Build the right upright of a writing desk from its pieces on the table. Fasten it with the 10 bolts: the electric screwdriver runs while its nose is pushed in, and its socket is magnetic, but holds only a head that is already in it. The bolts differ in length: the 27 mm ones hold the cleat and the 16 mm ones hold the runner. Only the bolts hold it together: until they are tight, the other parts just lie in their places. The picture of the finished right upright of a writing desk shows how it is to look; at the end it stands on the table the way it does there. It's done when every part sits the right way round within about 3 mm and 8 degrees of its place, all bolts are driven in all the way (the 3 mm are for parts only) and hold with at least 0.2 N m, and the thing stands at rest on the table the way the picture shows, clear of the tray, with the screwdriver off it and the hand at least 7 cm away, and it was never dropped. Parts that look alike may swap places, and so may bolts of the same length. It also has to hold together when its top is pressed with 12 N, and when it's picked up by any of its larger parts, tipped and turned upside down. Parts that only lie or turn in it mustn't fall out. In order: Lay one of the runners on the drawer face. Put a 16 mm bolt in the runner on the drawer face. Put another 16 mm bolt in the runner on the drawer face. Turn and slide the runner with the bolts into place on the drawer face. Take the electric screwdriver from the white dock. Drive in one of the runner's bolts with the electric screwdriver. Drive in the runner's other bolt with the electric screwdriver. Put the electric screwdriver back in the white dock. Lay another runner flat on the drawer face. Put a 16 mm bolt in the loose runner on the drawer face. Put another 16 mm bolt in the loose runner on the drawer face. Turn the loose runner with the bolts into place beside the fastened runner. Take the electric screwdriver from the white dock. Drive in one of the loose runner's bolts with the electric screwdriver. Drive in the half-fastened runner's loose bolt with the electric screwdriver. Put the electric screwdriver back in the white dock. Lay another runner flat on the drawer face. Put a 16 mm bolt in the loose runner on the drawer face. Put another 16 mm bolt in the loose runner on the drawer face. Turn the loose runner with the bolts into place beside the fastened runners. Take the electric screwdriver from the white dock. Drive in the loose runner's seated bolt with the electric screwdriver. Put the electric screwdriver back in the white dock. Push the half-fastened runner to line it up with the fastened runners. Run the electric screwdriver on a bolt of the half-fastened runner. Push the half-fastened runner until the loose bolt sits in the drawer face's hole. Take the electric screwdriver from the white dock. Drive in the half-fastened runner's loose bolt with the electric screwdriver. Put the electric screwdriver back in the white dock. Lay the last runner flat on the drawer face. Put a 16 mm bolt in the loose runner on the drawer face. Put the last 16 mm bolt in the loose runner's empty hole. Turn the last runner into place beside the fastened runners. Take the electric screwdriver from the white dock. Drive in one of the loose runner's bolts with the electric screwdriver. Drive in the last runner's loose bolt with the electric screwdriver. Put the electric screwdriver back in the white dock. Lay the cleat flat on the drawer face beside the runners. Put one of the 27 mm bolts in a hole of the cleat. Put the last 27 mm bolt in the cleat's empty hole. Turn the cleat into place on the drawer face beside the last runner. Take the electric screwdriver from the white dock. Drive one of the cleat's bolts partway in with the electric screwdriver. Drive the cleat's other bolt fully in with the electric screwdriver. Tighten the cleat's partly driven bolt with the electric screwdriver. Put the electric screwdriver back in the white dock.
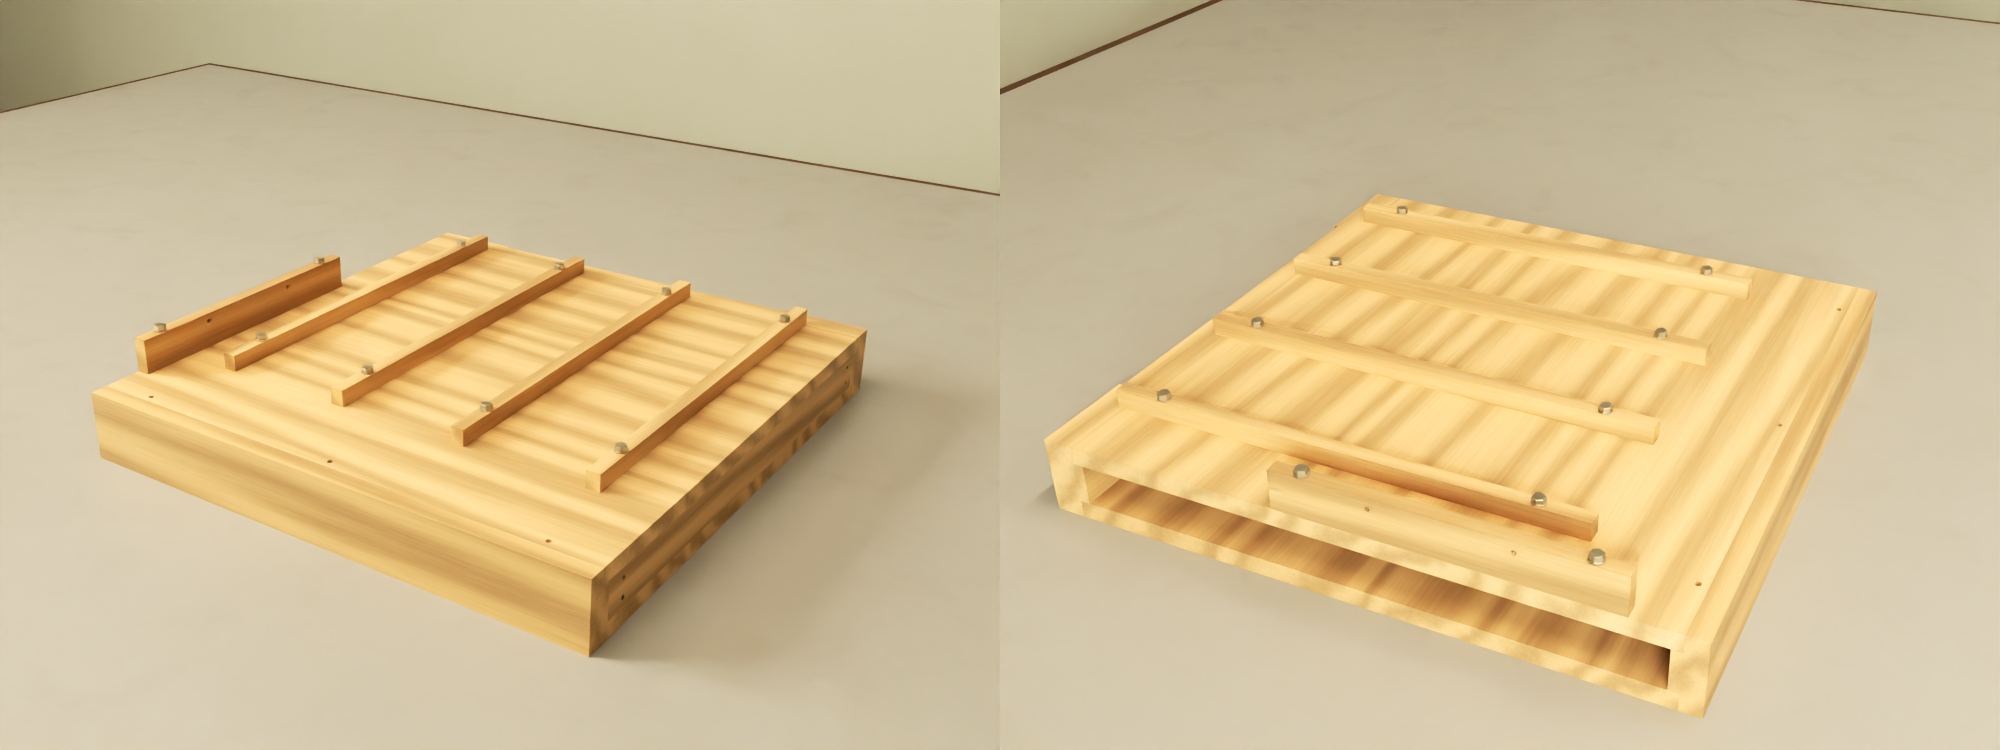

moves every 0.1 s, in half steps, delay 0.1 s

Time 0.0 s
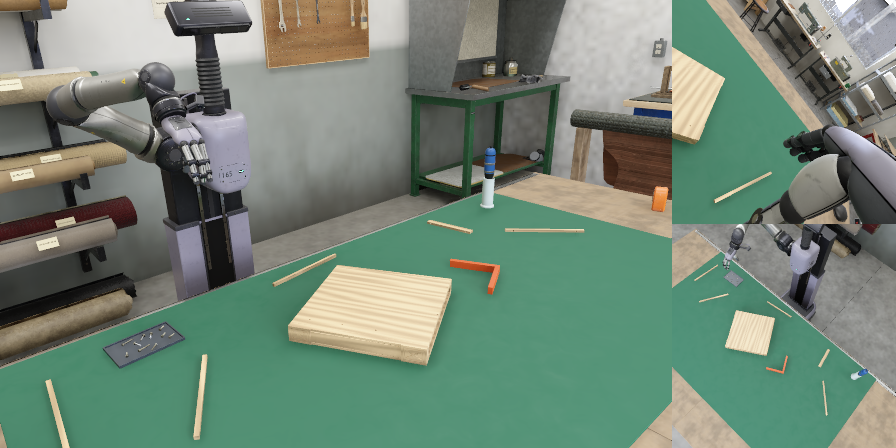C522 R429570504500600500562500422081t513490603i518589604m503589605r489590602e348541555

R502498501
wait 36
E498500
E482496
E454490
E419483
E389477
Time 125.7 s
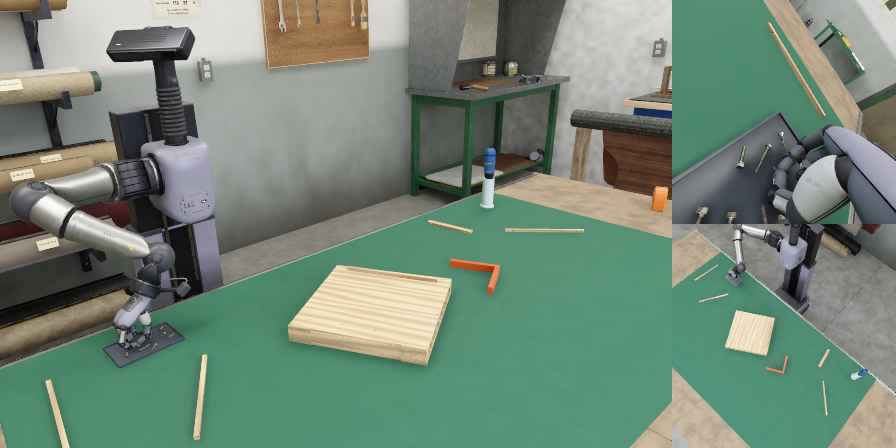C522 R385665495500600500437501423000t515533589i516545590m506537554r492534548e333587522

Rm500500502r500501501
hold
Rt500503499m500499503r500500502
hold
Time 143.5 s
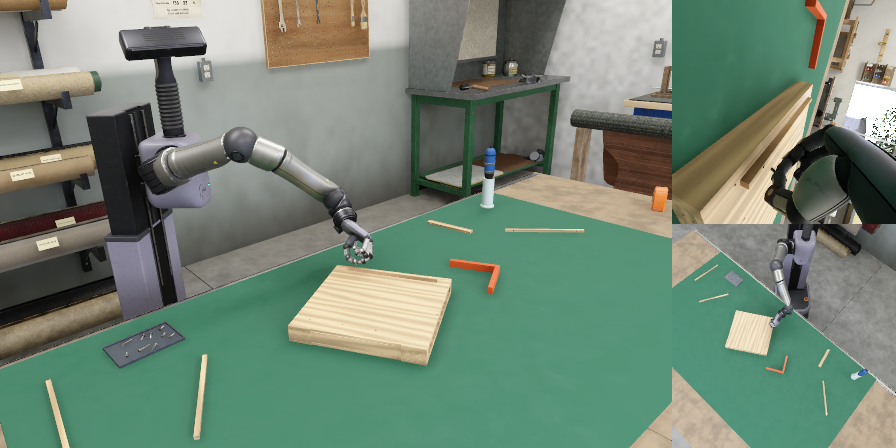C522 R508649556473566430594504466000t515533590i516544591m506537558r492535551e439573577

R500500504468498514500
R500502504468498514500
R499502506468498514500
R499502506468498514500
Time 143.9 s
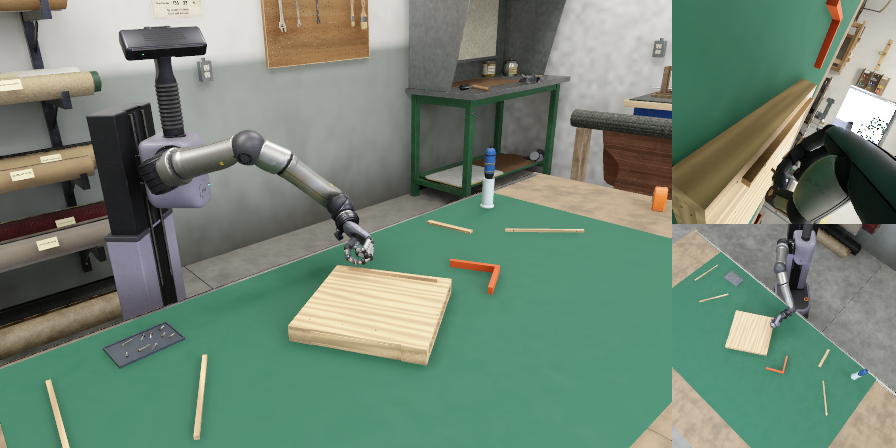C522 R508649556469551420594505467000t514533590i516544591m506537558r492535551e442576583

R499502506468498514500
R499502506471498513500
R500502504475500511500
hold
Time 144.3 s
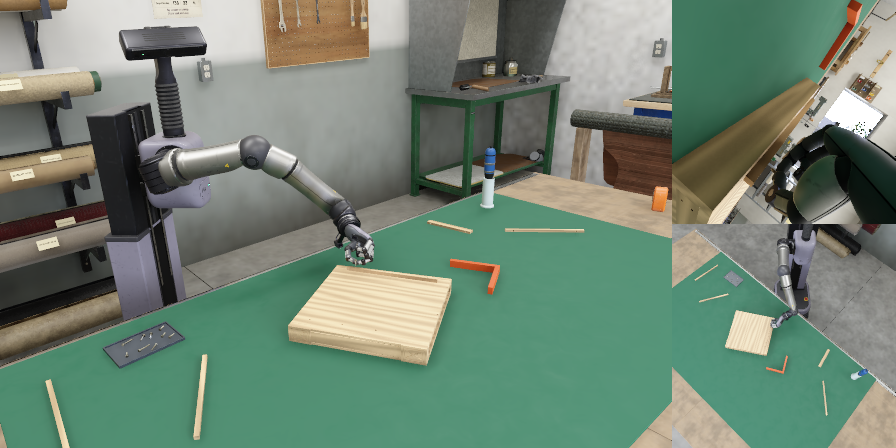C522 R507649556466534412594507467000t514534590i516544591m506537558r492535551e445581589

hold
hold
hold
hold
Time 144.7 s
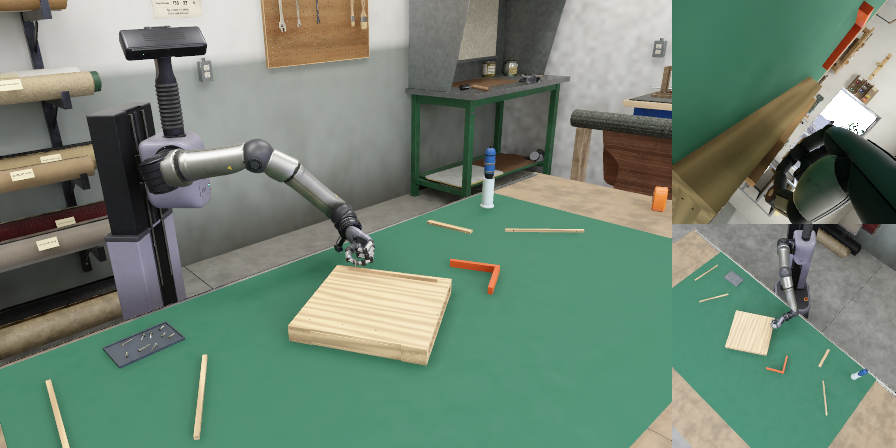C522 R508650556465527410594507466000t514534590i516544591m506537558r492535551e446584591

hold
Rt501502499
hold
hold
hold
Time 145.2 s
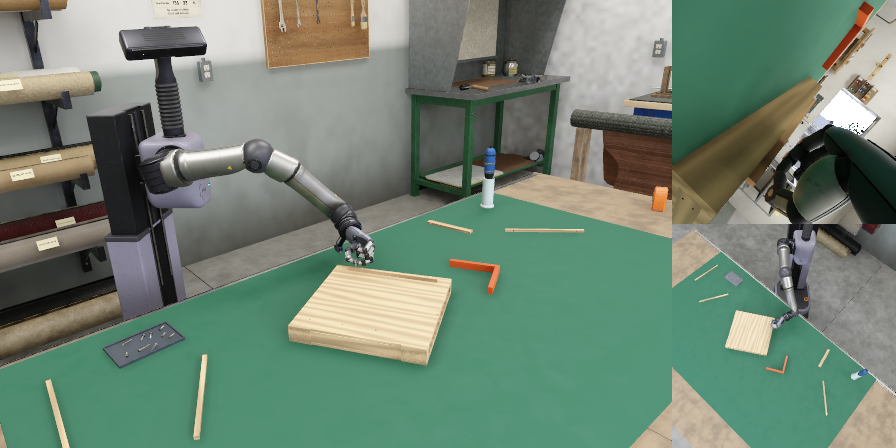C522 R508650556465527410594507466000t515533590i516544591m506537558r492535551e446584591

hold
hold
hold
hold
hold
hold
hold
hold
hold
hold
hold
hold
hold
R498498503
R498500503
hold
hold
hold
R499498502
hold
hold
hold
hold
hold
R499498502
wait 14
R499504502
R499508502e499512495
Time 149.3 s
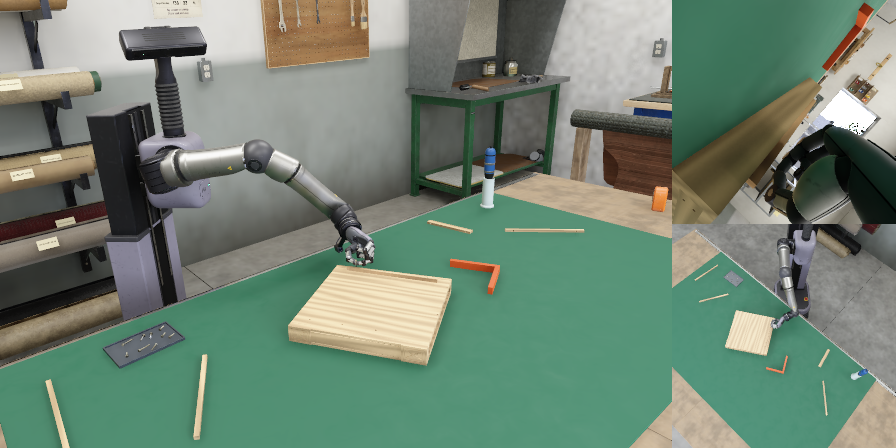C522 R508650557465527410594507466000t515533590i516544591m506537558r492535551e446584592

R499510502
hold
Rt500501499
Ri500499500
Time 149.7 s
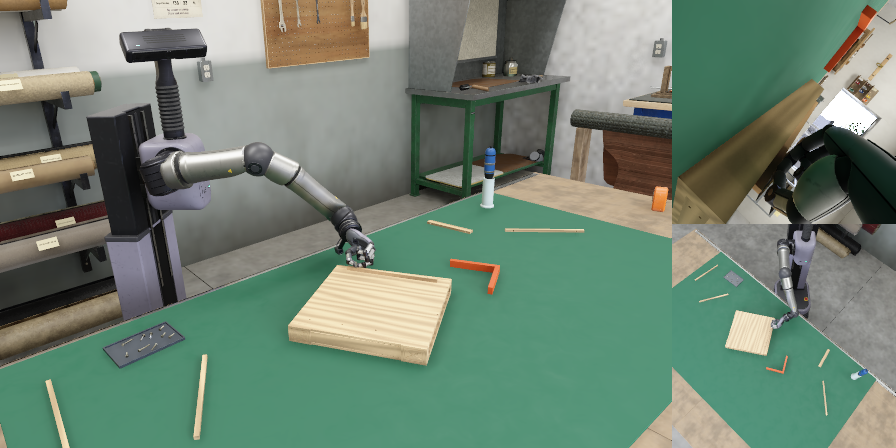C522 R508651557465528410594507466000t515534590i516544591m506537558r492535551e446586591

hold
hold
hold
hold
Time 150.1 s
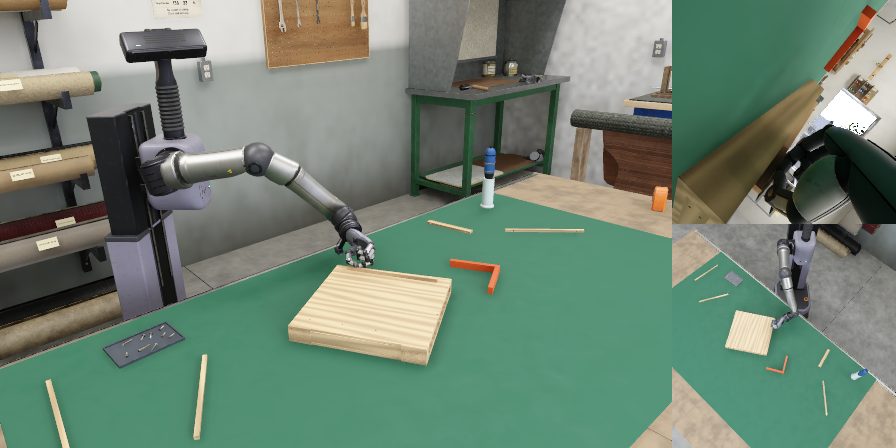C522 R508651557465527410594507466000t515533590i516544591m506537558r492535551e446586591

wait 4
Rt500501500
Rt500501500
Rt500499500i500501500
Rt500497500i500503500
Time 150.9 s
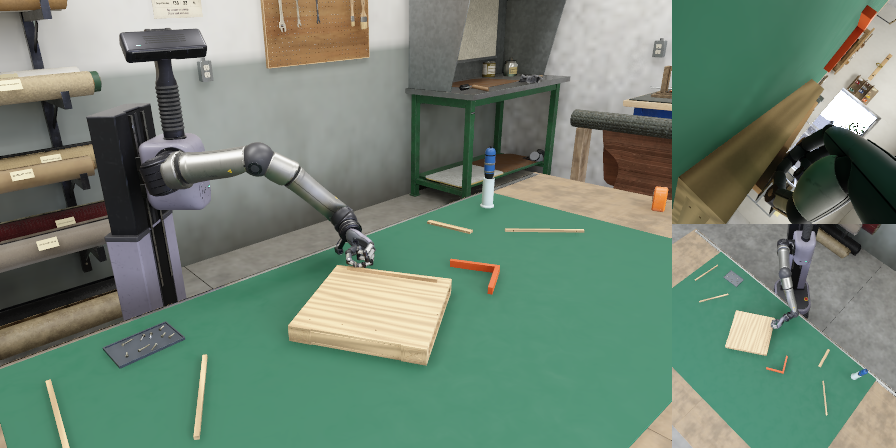C522 R508651557465527410594507466000t515533590i516544591m506537558r492535551e446586591

Rt500496500i499504500
Rt500496500i499505500
hold
Ri500503500
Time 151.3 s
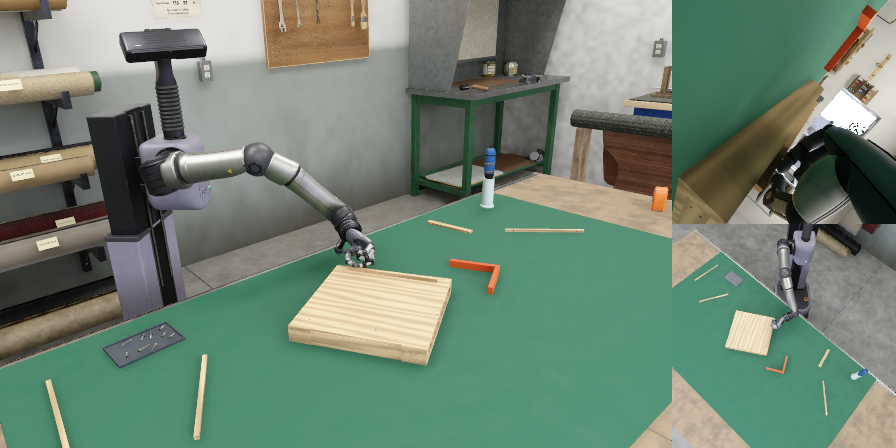C522 R508651557465527410594507466000t515530590i516547591m506537558r492535551e446586591

hold
Ri500502500
hold
Rm500500501r500500501
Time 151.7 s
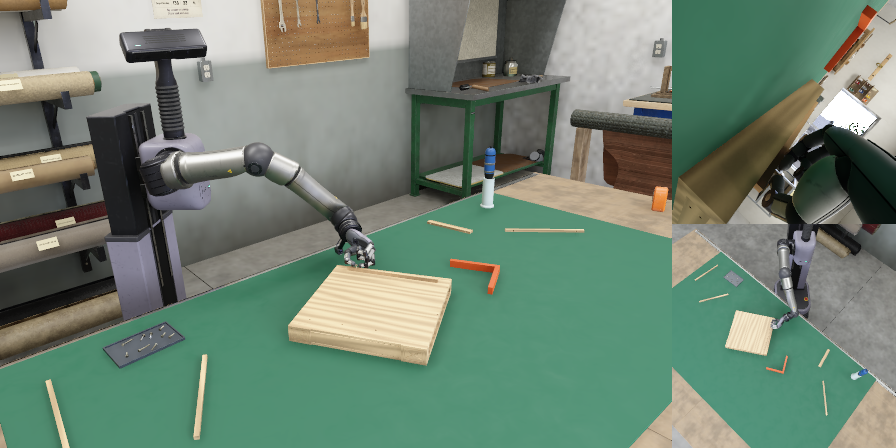C522 R508651557465527410594507466002t515529590i515550591m506537558r492535551e446586591

hold
Ri500500501
Rm500500501
Rr500499501
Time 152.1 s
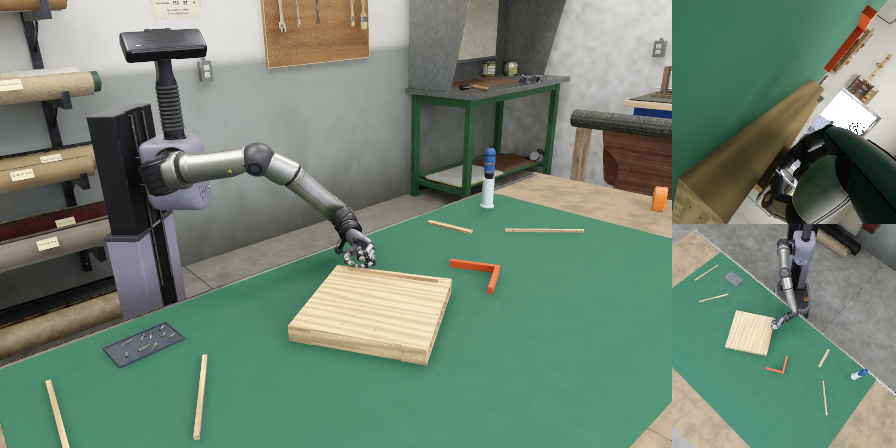C522 R508652557465527410594507466003t515528590i515551591m506537559r492535552e446586591

hold
R499496502i500499500
R500490507505500496500
R504482516514500492500
